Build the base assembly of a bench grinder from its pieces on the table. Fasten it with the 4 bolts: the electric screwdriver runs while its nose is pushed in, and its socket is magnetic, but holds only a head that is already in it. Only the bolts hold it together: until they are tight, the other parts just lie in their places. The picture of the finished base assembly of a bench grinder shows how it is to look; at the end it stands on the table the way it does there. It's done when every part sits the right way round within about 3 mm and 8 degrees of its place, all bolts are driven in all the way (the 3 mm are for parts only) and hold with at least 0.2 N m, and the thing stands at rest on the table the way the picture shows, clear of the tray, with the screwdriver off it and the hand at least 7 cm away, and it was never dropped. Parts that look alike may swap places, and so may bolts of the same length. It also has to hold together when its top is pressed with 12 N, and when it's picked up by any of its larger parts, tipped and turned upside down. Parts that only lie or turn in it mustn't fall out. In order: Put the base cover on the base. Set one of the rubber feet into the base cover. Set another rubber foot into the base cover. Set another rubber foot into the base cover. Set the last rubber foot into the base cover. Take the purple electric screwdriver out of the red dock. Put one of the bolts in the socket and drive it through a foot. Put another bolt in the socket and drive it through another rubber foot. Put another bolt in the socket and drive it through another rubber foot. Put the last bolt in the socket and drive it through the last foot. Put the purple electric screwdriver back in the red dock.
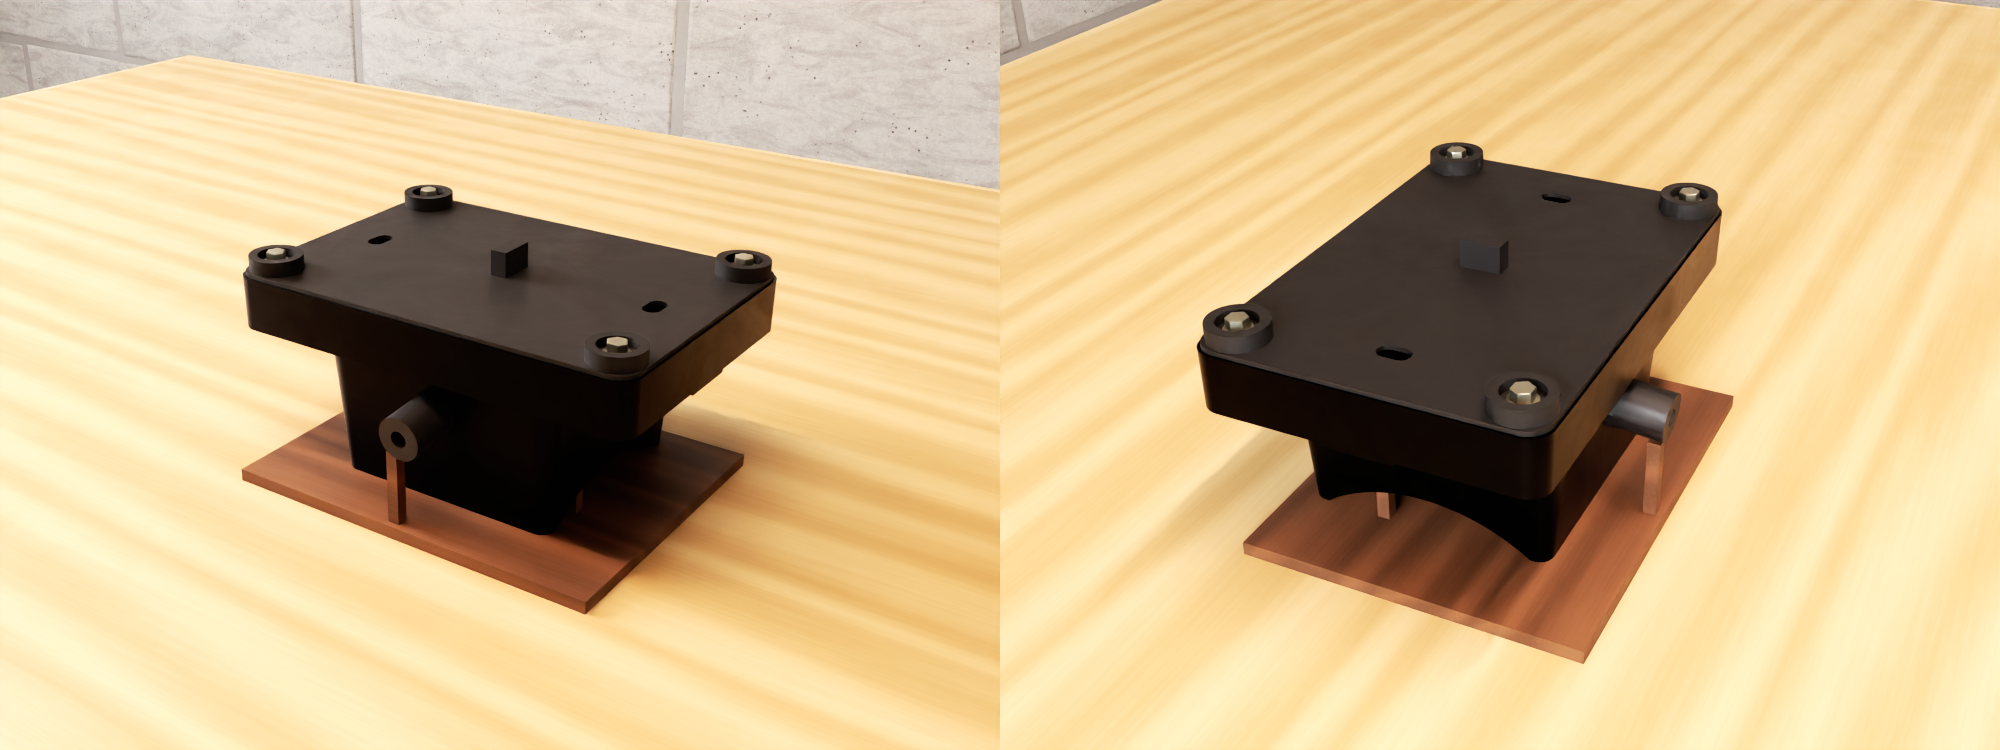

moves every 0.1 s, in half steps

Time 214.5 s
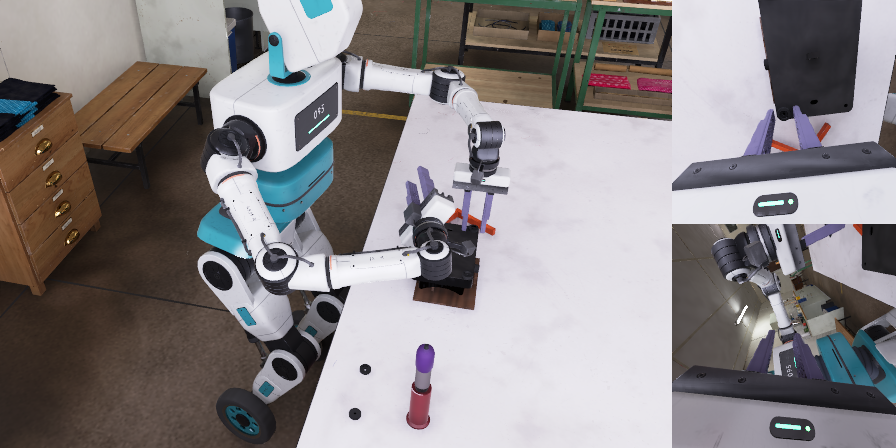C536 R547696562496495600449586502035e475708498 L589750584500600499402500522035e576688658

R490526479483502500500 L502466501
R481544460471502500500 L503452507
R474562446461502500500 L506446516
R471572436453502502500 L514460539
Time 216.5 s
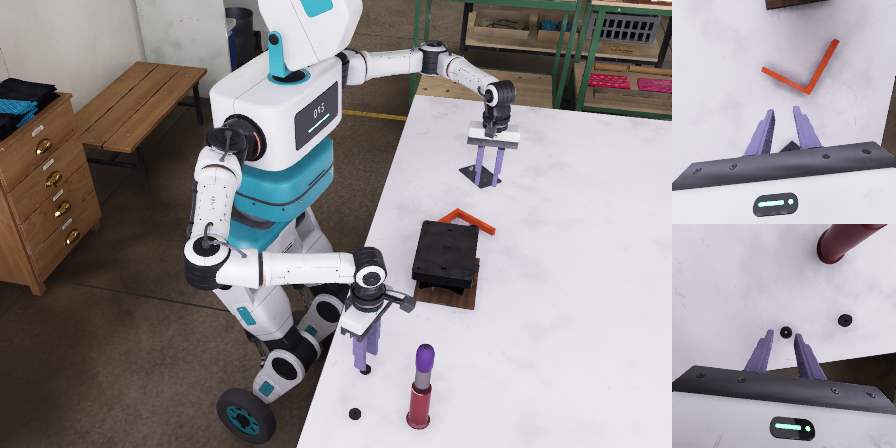C536 R518769492500600502445502417039e443694487 L605749632499600499402500522035e571687700

R499514497e501496498
Le500496500
hold
hold
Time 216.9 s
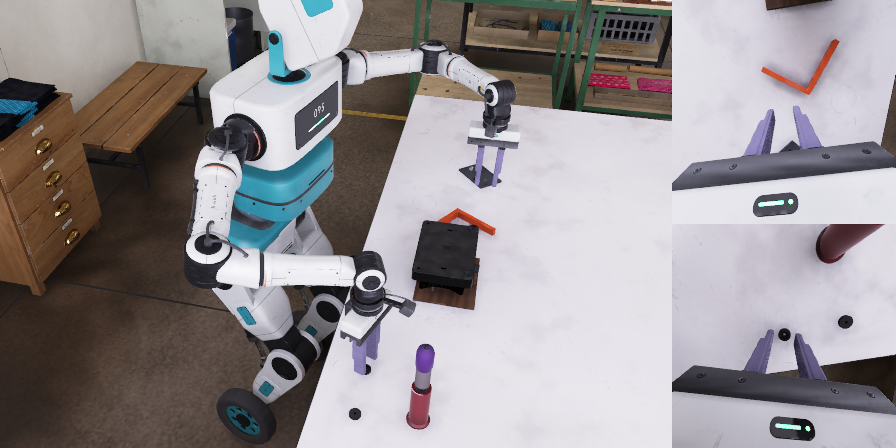C536 R518771492500600501445501417039e444692487 L605749632500600499402500522035e571687699

hold
hold
hold
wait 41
R500504500
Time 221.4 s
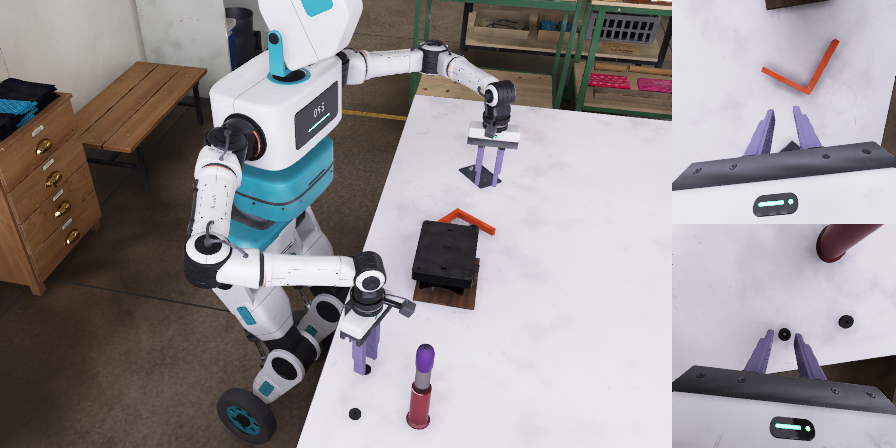C536 R518771492500600501445501417039e444692487 L605749632499600499402500522035e571687700

R500512500
R500518500498500499500
R501518498
R498514499499500502483
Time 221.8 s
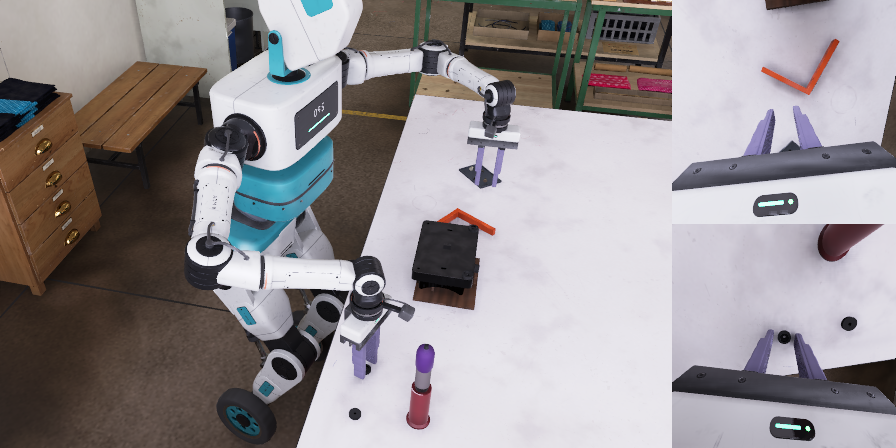C536 R518775492501600501445501417039e444693487 L605749632499600499402500522035e571687700

R500508500
hold
hold
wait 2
R500500500501500498496
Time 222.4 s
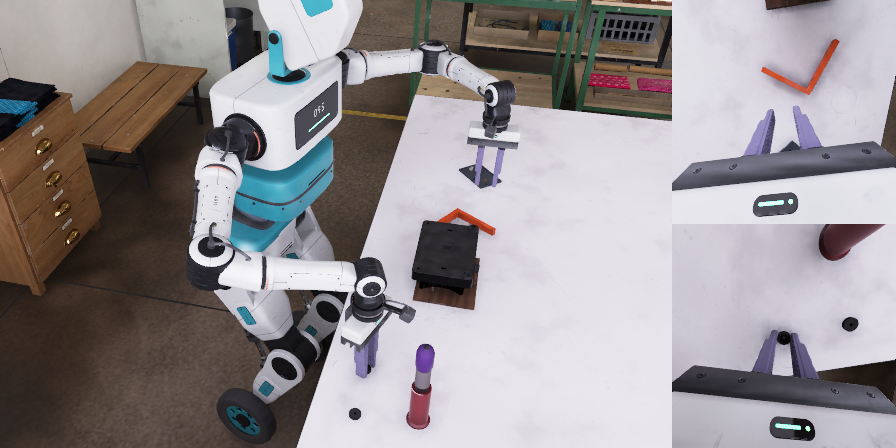C536 R518775492500600501445500417025e444694487 L605749632499600499402500522035e571687700

hold
R500500500500500500500
hold
R500500500
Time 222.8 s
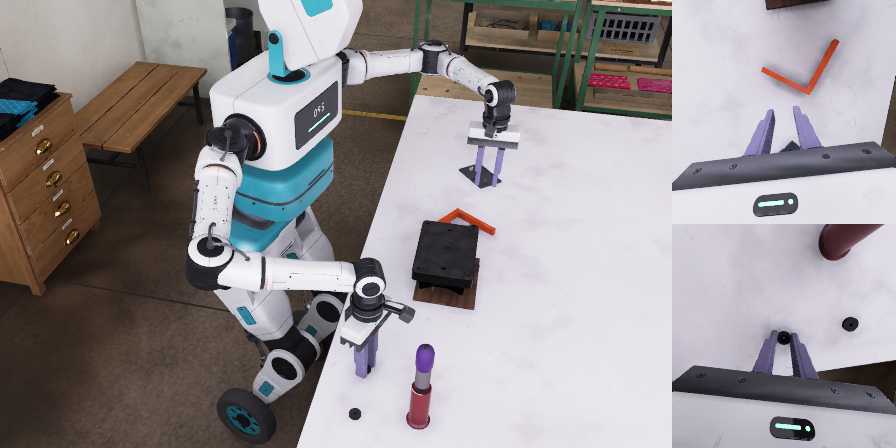C536 R518775492500600501445501417025e444694487 L605749632499600499402500522035e571687700

Re495526504
hold
hold
hold
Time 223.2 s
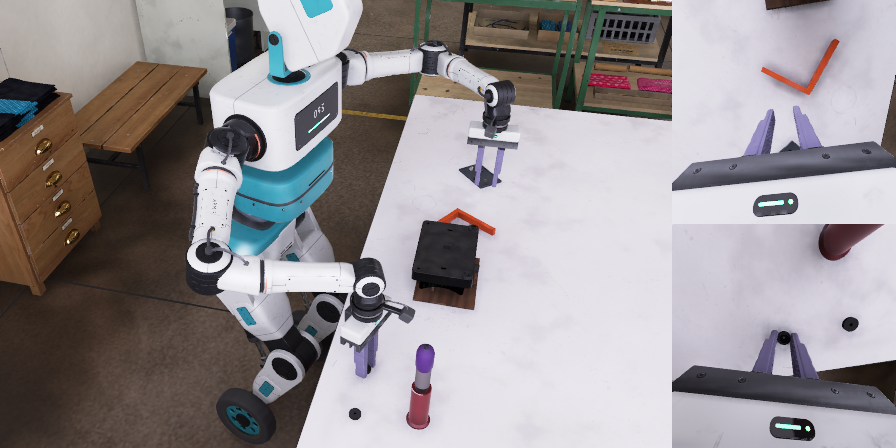C536 R518775492500600501445501417025e443697488 L605749632499600499402500522035e571687699

hold
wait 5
R500494500
R500480500
R501462503
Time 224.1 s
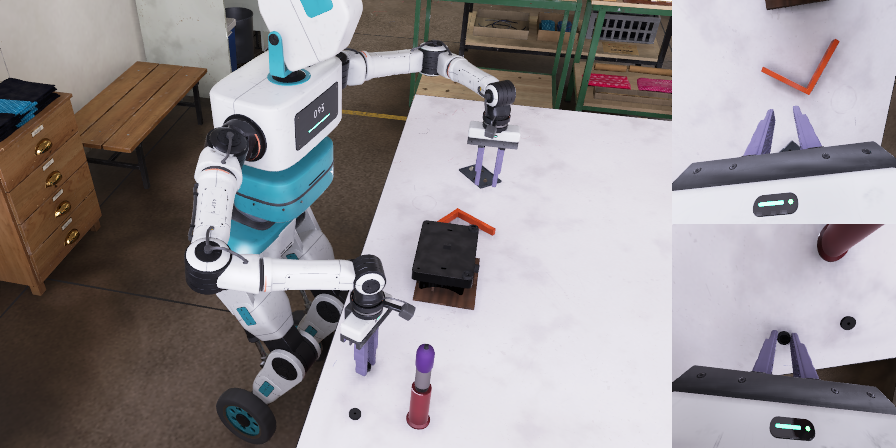C536 R518772492500600501445501417025e443697487 L605749632499600499402500522035e571687699

R506444509
R513436523
R527440545
R538450565
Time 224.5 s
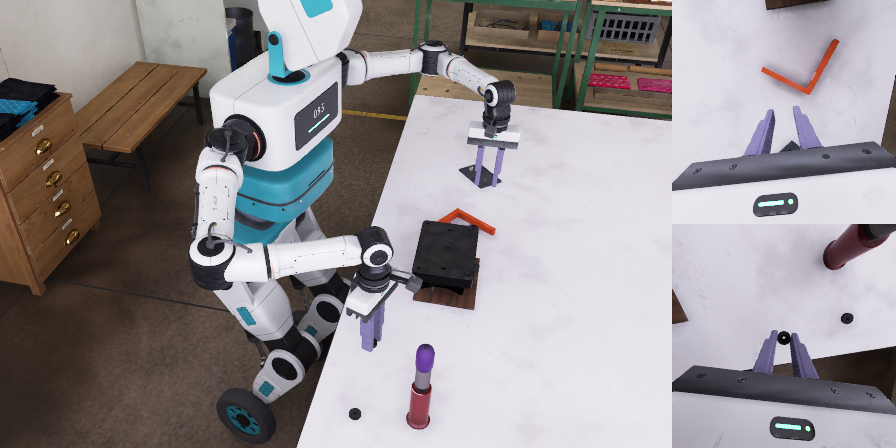C536 R522759499501600501445501417025e446694487 L605749632499600499402500522035e571687699

R546458575
R548464579500502500500
R545468582
R545468582
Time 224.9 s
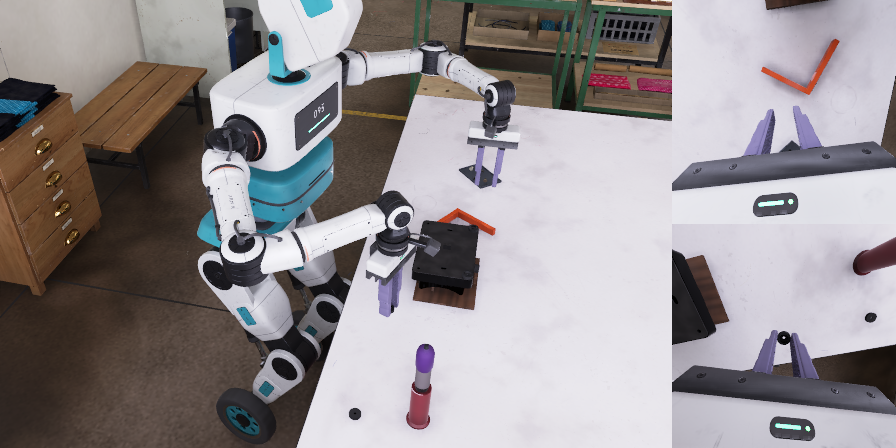C536 R532751517500600500444500417025e461693489 L605749632500600499402500522035e571687699

R547470581
R548470579
R548472579
R546476578
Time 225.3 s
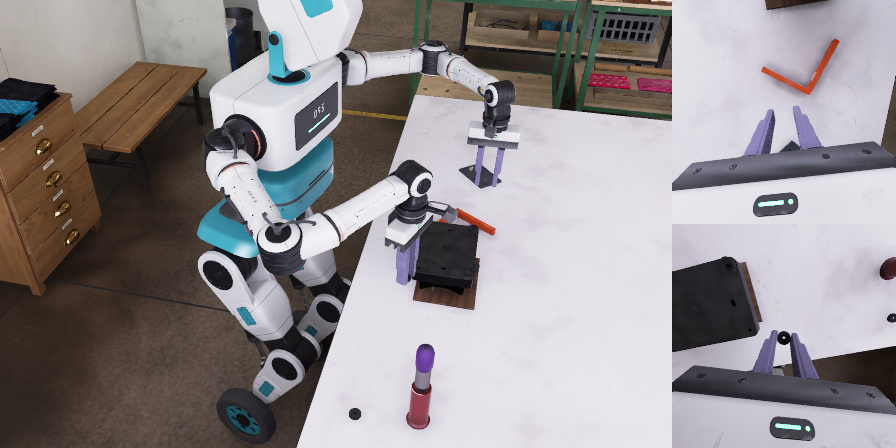C536 R543745534500600500444500417025e477692495 L605749632500600499402500522035e571687699

R542486573
R536498564
R525518544
R517528524
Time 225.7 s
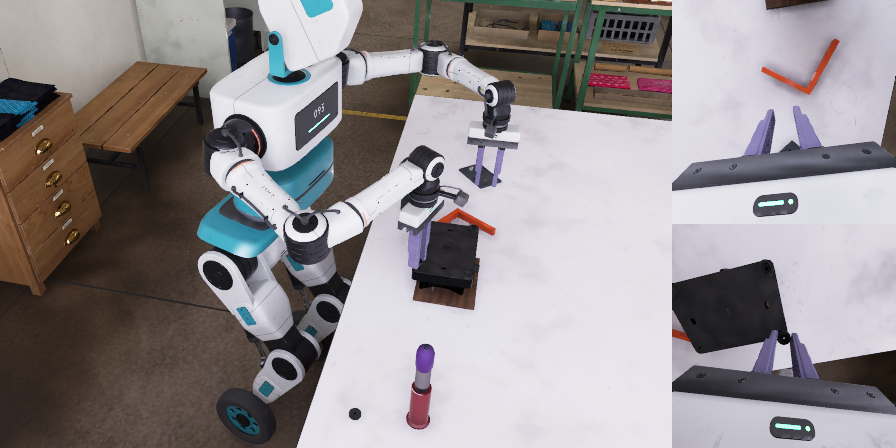C536 R549746546500600500444500417025e489692503 L605749632500600499402500522035e571687699

R508524510
R502512504
hold
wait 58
R500502500
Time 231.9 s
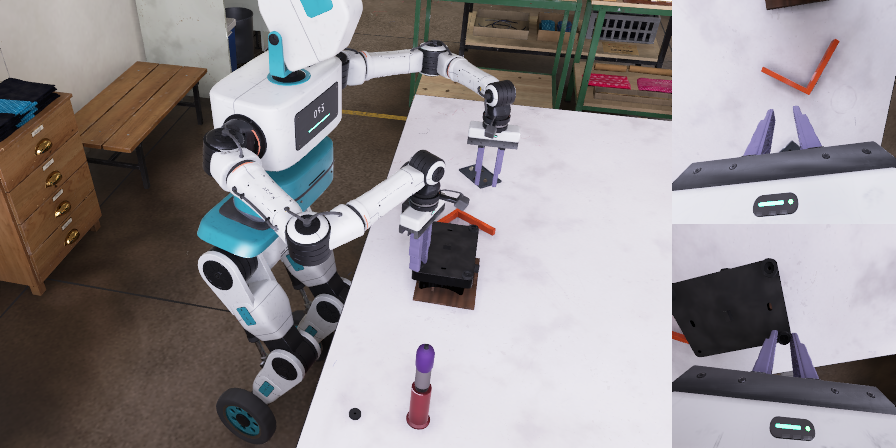C536 R550749547501600501444501417025e490694503 L605749632499600499402500522035e571687699

R501506498
R501510498
R501510498
R500506500
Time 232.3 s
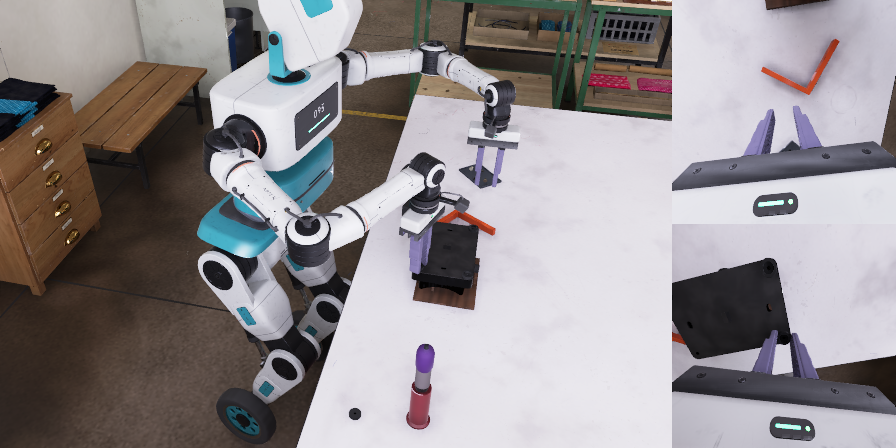C536 R550750547501600501444501417025e490694503 L605749632499600499402500522035e571687699

hold
hold
hold
hold
Re499492497
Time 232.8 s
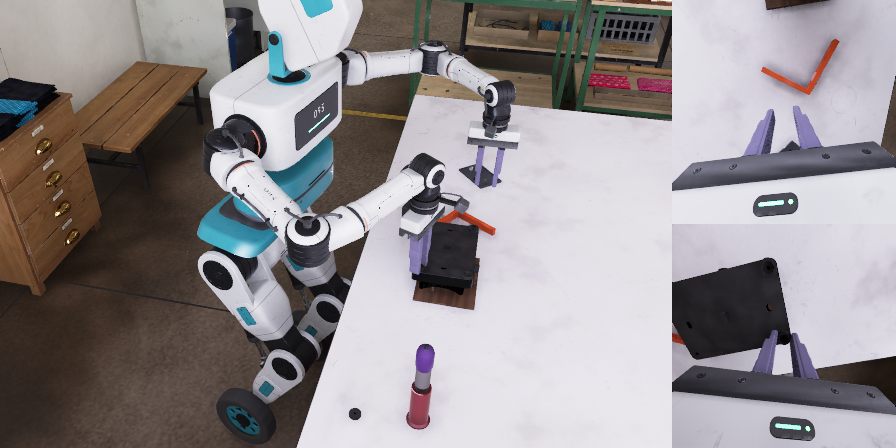C536 R550750547501600501444501417025e489694503 L605749632499600499402500522035e571687699

hold
hold
hold
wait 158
R500500500500500500515
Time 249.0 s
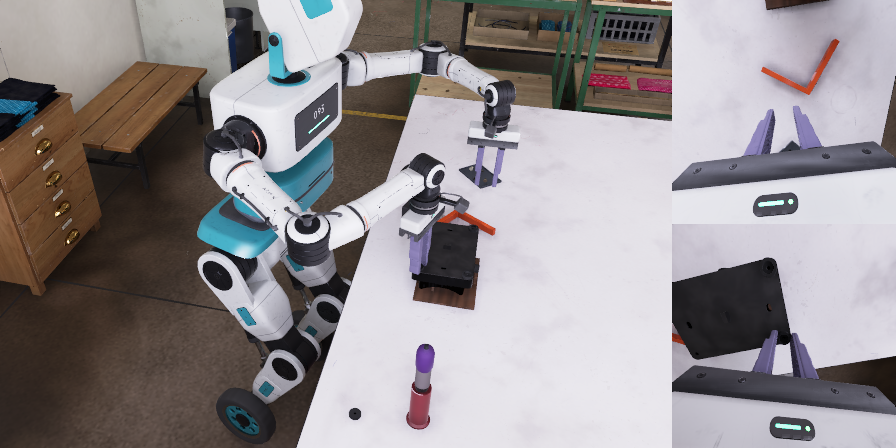C536 R550750547501600501444501417025e489693503 L605749632499600499402500522035e571687699

R500500500500500500510
hold
hold
hold
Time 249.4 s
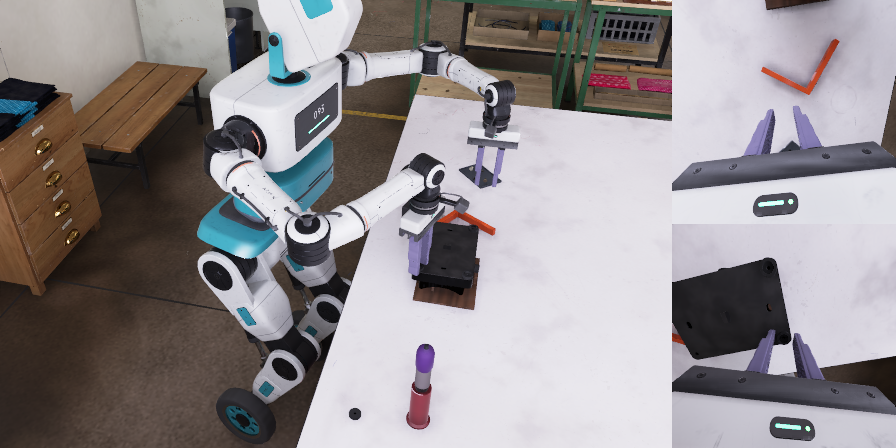C536 R550750547501600501444501417035e489693503 L605749632499600499402500522035e571687699

hold
hold
R500488500
R500472500
R497458493498502499500
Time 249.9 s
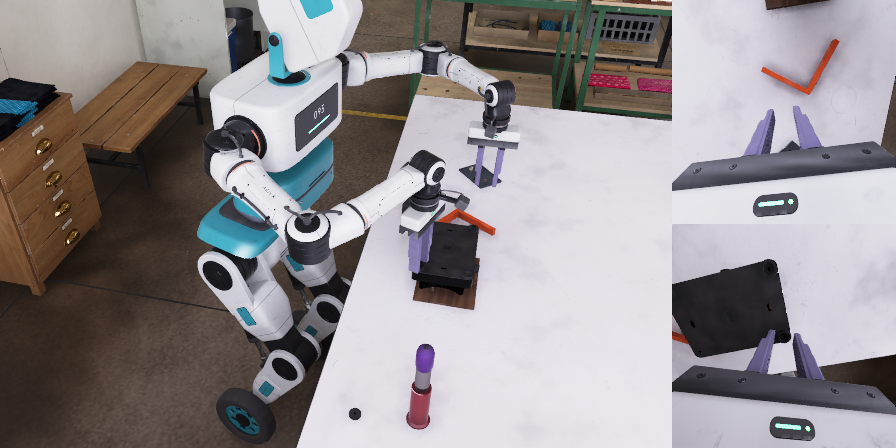C536 R550748547501600501444501417035e490692503 L605749632499600499402500522035e571687699

R494454484497504498500
R485466465493508495500
R474484443490512493500
R467502424488516492500
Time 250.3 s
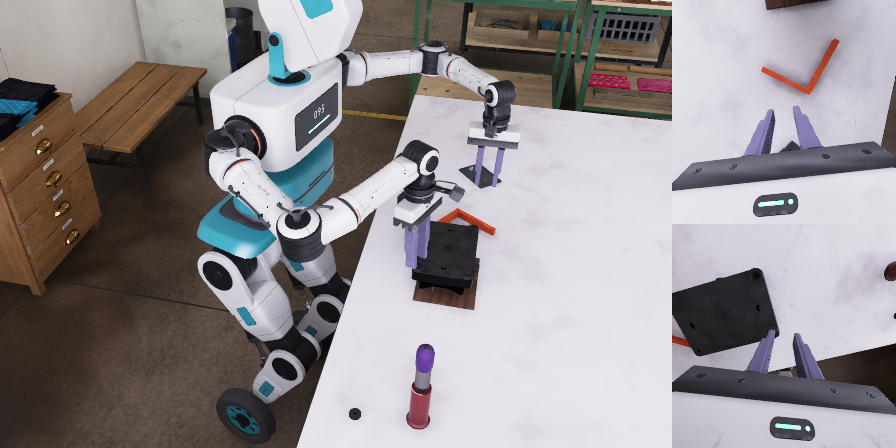C536 R547740540504600496439499421035e485688499 L605749632499600499402500522035e571687699

R464514415487520491500
R462522413485520490500
R461522412485520490500
R461524412485520490500
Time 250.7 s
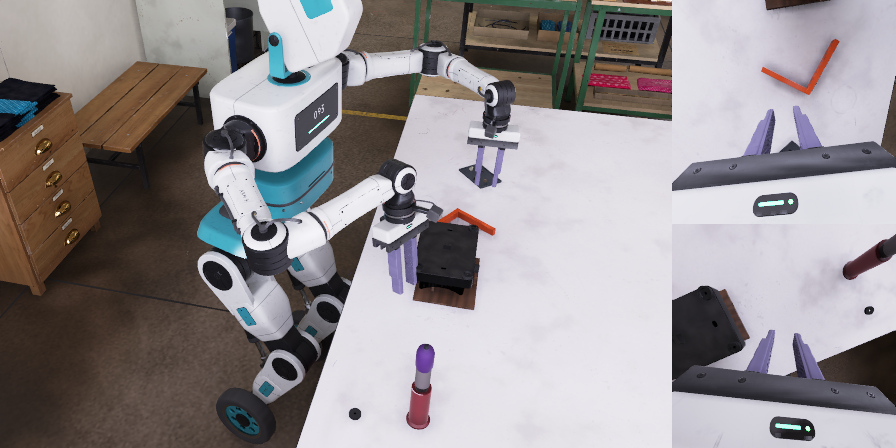C536 R539744521511598484428497431035e469689491 L605749632499600499402500522035e571687699

R461526412484520491500
R462526413484520491500
R462526413485520490504
R461524412485518490500
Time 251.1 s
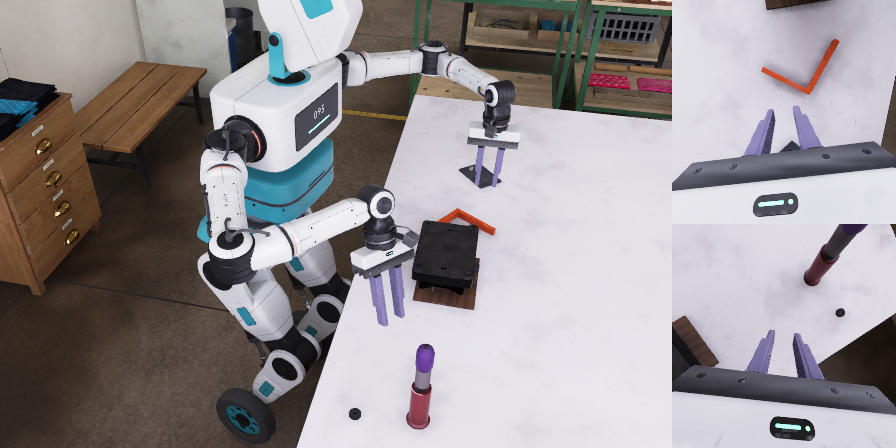C536 R531750501515595471418496443035e453691487 L605749632499600499402500522035e571687699

R460526414485518490500
R461526412485520490500
R462526413485520490500
R462526413485520490500
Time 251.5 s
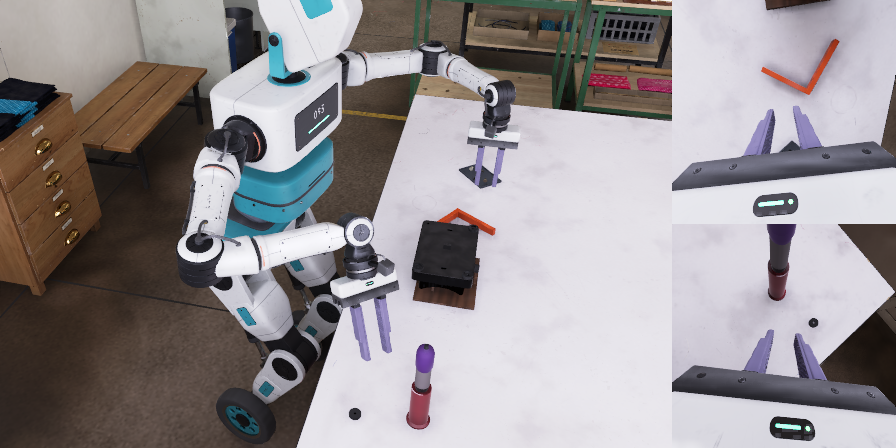C536 R522756482517590459410497456039e439692487 L605749632499600499402500522035e571687699

R461528415485520490500
R464534422487518491500
R466538433488514492500
R477540453490510493500
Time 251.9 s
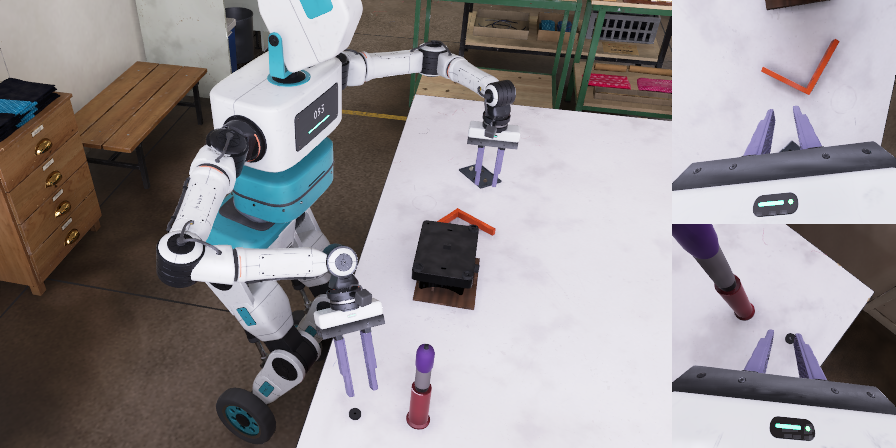C536 R514763465517584448405500468039e430692488 L605749632499600499402500522035e571687699

R486540471493506495500
R494530488
R498516496
R500506500
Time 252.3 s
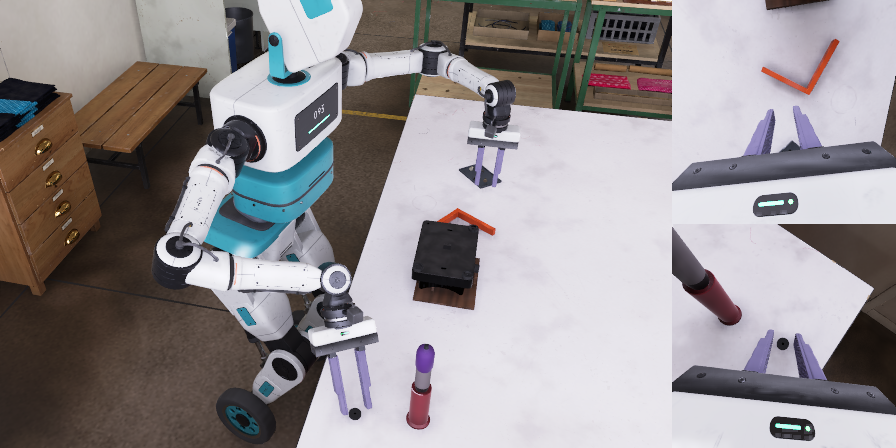C536 R512770461517582446404501471039e429694488 L605749632499600499402500522035e571687699

hold
hold
R500500500500502500500
hold
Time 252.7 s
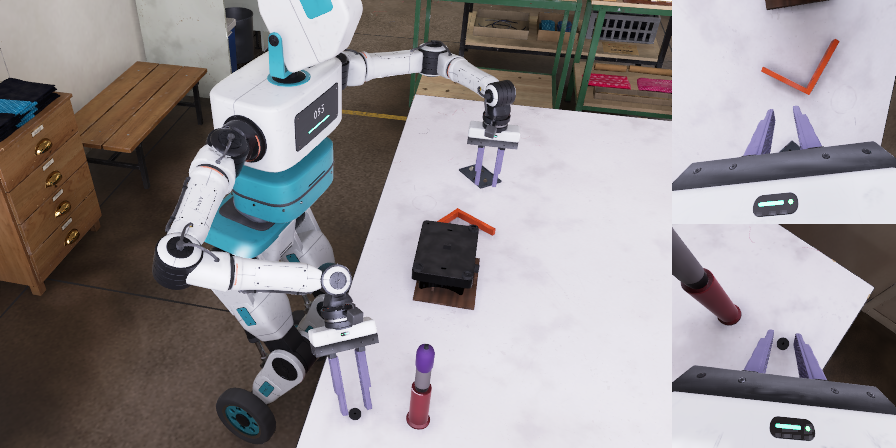C536 R512770461517582446404501472039e429694488 L605749632499600499402500522035e571687699

hold
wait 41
R500506500
R500514500
R500520500
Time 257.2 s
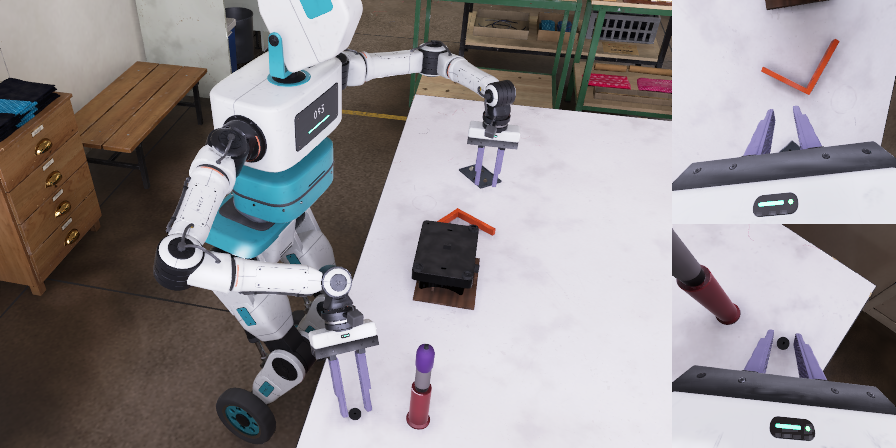C536 R512772461517582445404501472039e430695488 L605749632499600499402500522035e571687699

R500518500499498502483
R500510500
R500504500500500500500
hold
